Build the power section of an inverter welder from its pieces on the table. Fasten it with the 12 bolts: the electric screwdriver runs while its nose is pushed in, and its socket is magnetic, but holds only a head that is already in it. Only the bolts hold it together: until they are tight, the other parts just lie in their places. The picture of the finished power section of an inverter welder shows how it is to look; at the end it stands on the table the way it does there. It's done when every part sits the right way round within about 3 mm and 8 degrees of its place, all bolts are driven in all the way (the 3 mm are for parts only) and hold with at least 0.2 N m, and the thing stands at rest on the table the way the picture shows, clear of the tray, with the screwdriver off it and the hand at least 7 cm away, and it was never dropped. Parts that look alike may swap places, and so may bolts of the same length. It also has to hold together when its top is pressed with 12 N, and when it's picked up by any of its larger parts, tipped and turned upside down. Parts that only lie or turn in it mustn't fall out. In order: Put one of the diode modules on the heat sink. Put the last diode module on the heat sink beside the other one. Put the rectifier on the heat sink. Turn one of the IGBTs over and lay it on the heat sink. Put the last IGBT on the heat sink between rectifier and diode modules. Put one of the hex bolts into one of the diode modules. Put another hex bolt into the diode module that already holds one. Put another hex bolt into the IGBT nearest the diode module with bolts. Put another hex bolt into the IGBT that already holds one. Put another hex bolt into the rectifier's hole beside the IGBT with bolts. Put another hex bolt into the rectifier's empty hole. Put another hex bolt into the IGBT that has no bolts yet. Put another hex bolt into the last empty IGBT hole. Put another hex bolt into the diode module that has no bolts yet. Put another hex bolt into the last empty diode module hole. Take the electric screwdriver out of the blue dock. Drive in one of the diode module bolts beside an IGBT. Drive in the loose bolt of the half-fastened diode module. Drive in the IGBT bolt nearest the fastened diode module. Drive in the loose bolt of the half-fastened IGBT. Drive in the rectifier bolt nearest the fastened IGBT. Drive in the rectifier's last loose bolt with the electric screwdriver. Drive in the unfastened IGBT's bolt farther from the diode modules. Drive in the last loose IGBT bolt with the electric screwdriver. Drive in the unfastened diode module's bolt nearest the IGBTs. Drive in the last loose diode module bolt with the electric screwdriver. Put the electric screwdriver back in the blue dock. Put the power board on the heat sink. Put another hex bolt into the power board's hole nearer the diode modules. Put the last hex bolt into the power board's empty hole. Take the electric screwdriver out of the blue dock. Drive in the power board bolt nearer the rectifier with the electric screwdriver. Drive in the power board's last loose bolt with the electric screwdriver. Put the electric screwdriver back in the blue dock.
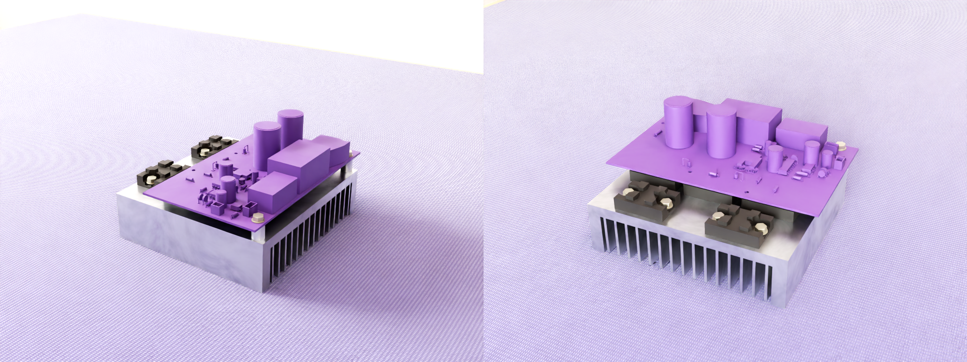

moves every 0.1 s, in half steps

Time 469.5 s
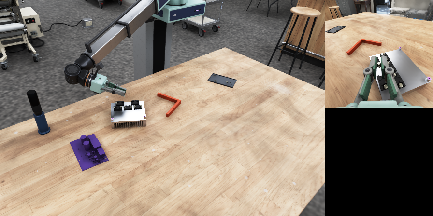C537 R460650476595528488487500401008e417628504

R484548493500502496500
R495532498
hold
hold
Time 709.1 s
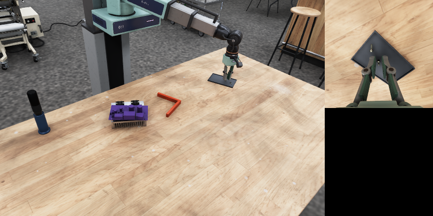C537 R597668551502600496405500469014e574606563

R503508501
R500510500
R500512500
R500514500
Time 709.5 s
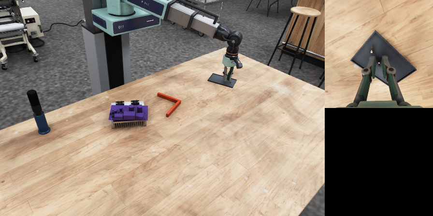C537 R597670551502600496405500469014e575607563

R500516500
R500516500
R500516500
R500516500
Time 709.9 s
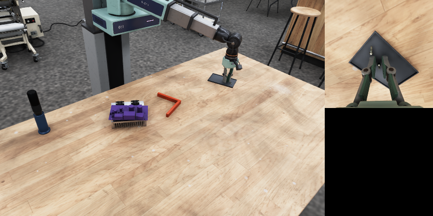C537 R597672551502600496405500469014e575609563

R500500500
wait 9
R500498500
hold
hold
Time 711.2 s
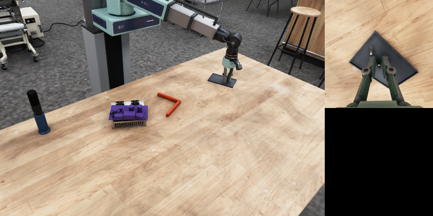C537 R597672551502600496405500469014e575609563

R500498500
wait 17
R500500500500500500486
hold
hold
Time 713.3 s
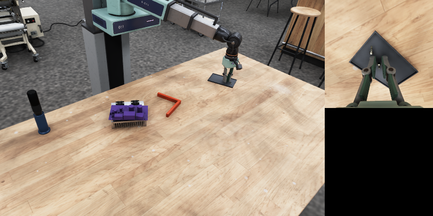C537 R597671551502600496405500469009e575609563

hold
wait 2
R500498500
R500488500
R497474499
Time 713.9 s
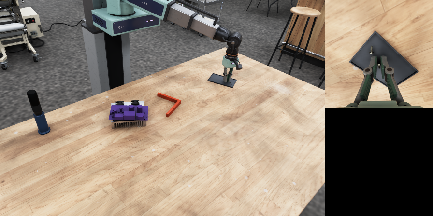C537 R598671551502600496405500469008e575609563

R493450495497502499500
R485432486495506498500
R469430465487516498500
R451440445481526495500
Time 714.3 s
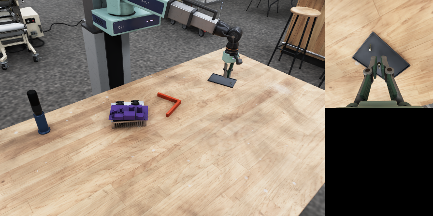C537 R596664550502600495404500471008e572601563

R426460422472536495500
R408476407465542495500
R397484400461546497500
R395488399460548498500
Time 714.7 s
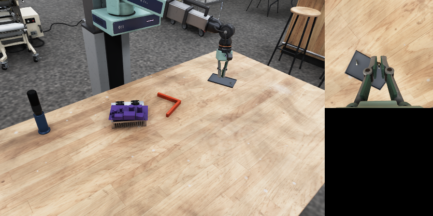C537 R583657536502597477400500493008e560597561

R395492399460548502500
R396496401459550505500
R396496401458550507500
R394496402459550509500
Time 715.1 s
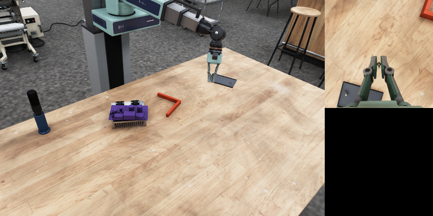C537 R568656522494591460401501516008e550600557

R390494399459550514500
R387494398460550515500
R389494397462550519500
R393494400463548521500
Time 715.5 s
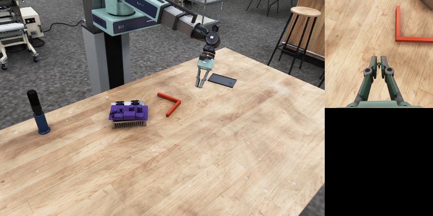C537 R549655504473579444410501544008e545604550

R392494398464550522500
R389494397466550526500
R386492399467550528500
R385492402471550530500
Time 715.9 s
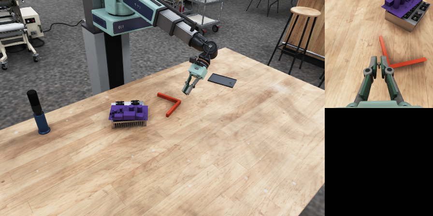C537 R532654488449563442425501566008e543611537

R385492406472550532500
R387492405475550533500
R388492403477550536500
R390494399479550537500
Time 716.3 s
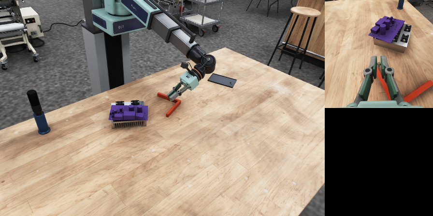C537 R514652473425545451446501584008e540619518

R394494397482550538500
R397494400484548537500
R409498409487544535500
R424506423492536530500
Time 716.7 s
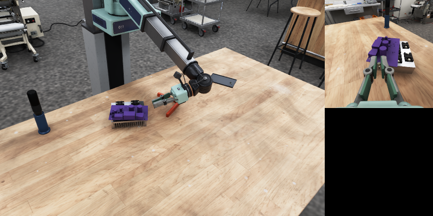C537 R498651457408525470469501595008e536629494

R447516447496526521500
R467522470498516513500
R483518487
hold
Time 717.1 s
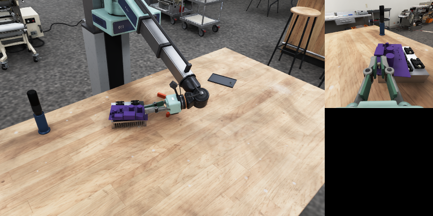C537 R491654451403516480480501598008e533637482

hold
hold
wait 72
R502498495
R502498487
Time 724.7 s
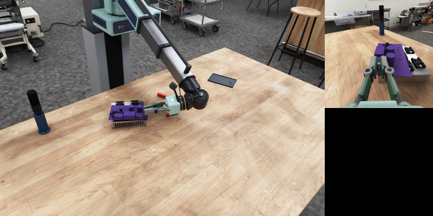C537 R491654450403515481481501598008e533637481

R506498474
R508498466
R511506466
R510512474
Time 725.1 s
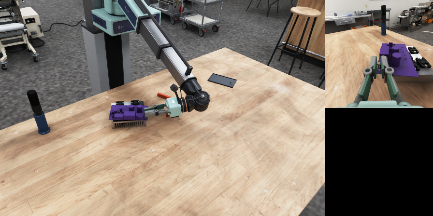C537 R492654446403515481481501598008e534637477

R507518484
R505520493
hold
hold
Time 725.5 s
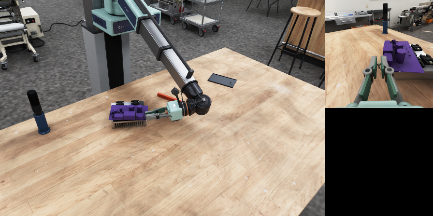C537 R493657444403515481481501598008e535640475

hold
hold
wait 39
R500504500
R499506503
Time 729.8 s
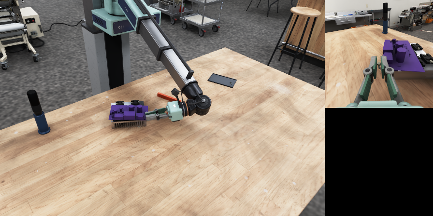C537 R493657444403515481481501598008e535640475

R499506507
R497504511
R498502513
R498500513
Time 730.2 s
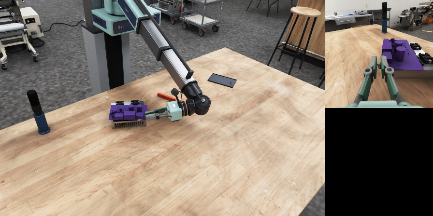C537 R493658446403515481480501598008e535641476

R498500513
R498500513
R498498513
R498498513
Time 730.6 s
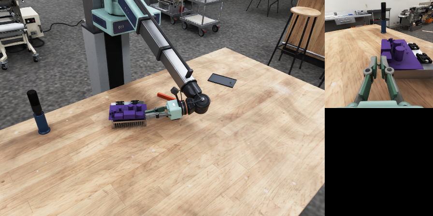C537 R492658447403515481480501598008e535641478

R497498511
R497500511
hold
hold
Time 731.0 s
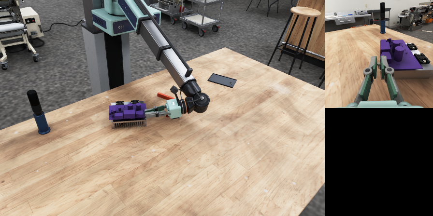C537 R492658449403515480480501598008e534640479

R500500500
hold
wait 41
R502496499
R502490499
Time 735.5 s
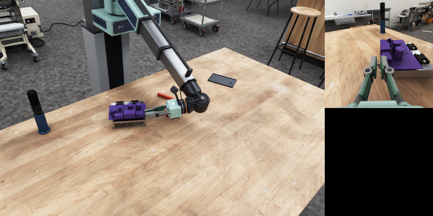C537 R492658449403515481481501598008e534640479

R500484500
R498480504
R493482508
R492490514
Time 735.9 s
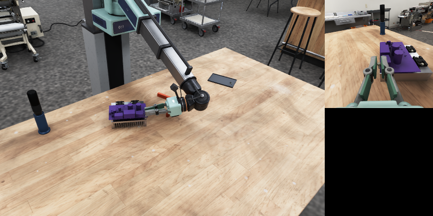C537 R492655449403516481481501598008e534638480

R492496514
hold
R498500504
hold
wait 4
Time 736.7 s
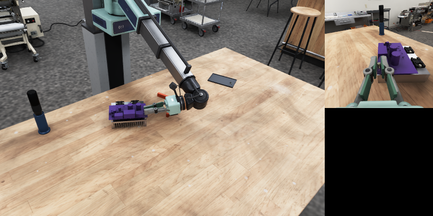C537 R491655451403515481481501598008e533637481

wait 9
R498504501499502498500
R498506501
R498508501
R500508500
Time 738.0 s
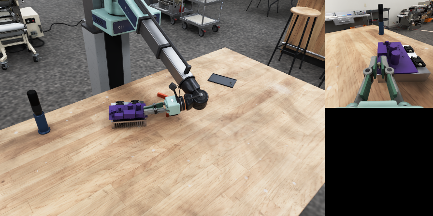C537 R491655451403516481481502598008e533638481

R500508500
R500508500
R500508500
R500508500
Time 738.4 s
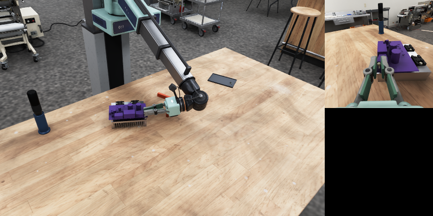C537 R491657451403516481481502598008e533639481

R500508500
R500510500
R500500500
hold
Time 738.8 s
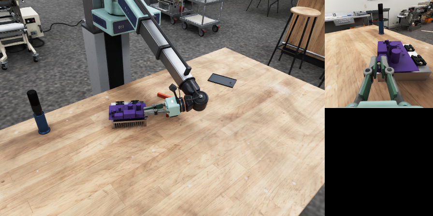C537 R491657451403515481481502598008e533639481

hold
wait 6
R500502500
R500504500
R500506500
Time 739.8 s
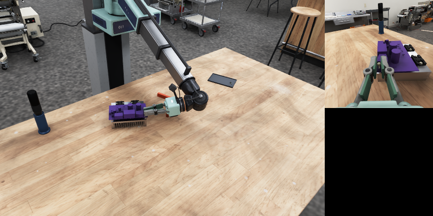C537 R491657451403516481481502598008e533639481

hold
hold
hold
R500500500500500500500
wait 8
R500502500
hold
hold
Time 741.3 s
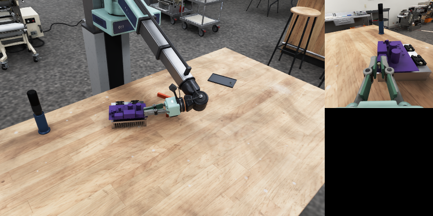C537 R491657451403515481481502598008e533639481

R500504500
hold
R500502500
hold
R502502499
hold
R499502498
R496502498
R497502499
R498502501
R499502503
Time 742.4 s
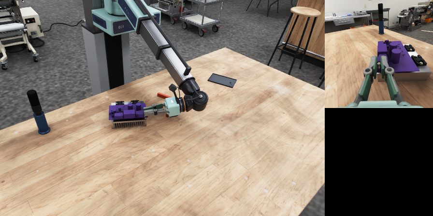C537 R491657451403515481481502598008e533639481

R500502504
R502502503
R504502502
R504502500
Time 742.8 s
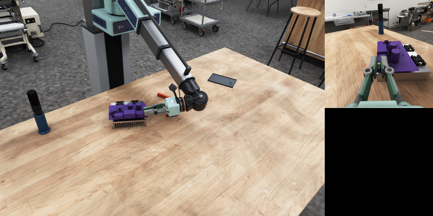C537 R491657451403515481481502598008e533639481

R506502499
R505502497
R504502495
R502502495
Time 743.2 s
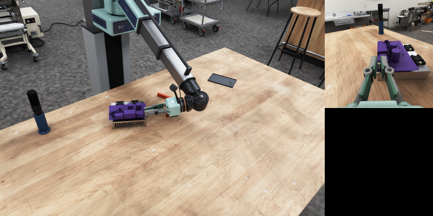C537 R491657451403515481481502598008e534640481

R501502493
R497502495
R495502496
R495502498
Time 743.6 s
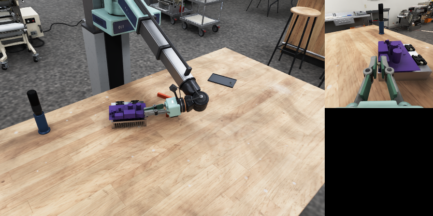C537 R491657450403515481481502598008e533639481

R493502499
R494502501
R495500503
R496502505
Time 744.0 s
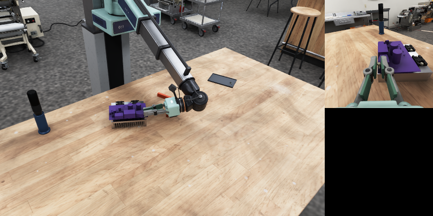C537 R490657451403515481481502598008e533639481

hold
hold
R502502503
R502502503
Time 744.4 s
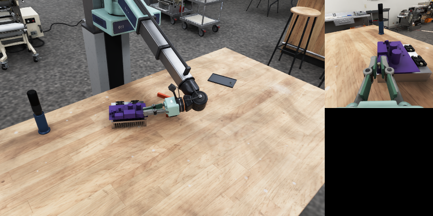C537 R490657451403515481481502598008e532639481

R503502505
hold
R504500502
R505500502
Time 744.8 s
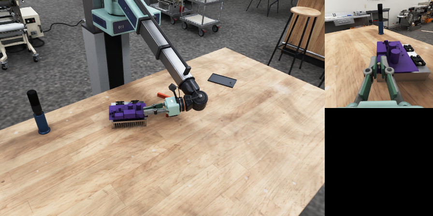C537 R490657452403515481481502598008e533639482

R506502499
hold
R503502498
R503502498
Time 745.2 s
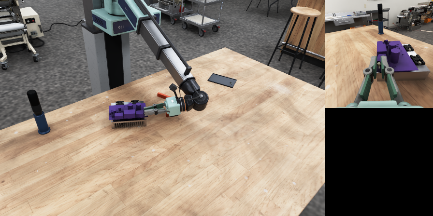C537 R491657452403515481481502598008e533639482

R504502495
hold
R502500495
hold
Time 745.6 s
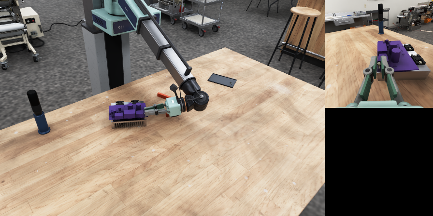C537 R491657451403515481481502598008e534639481

R500502496
R500502496
R498502497
R495502496
R495502498
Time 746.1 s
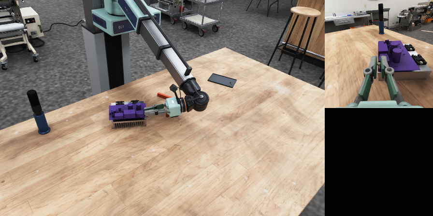C537 R491657451403515481481502598008e534639481

R495502498
hold
R495502498
R494502501
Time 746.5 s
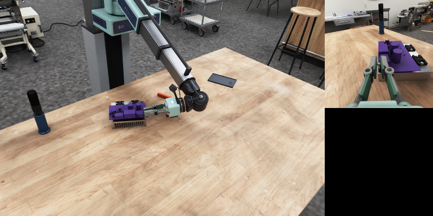C537 R491657450403515481481502598008e533639480

hold
R495502503
R498502504
R498500504
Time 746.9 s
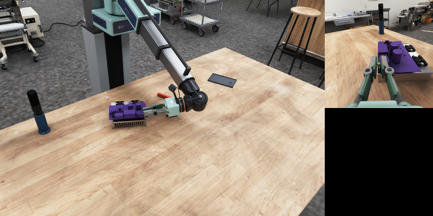C537 R490657451403515481481502598008e533639481

R498502505
hold
R500502504
R502500503
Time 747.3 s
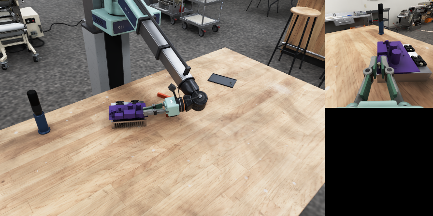C537 R490657451403515481481502598008e532639481

R503502505
R504502502
R504500502
R504502500
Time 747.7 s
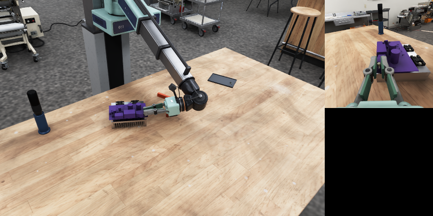C537 R490657452403515481481502598008e533639482

R506502499
R505502497
R504500495
R502502495
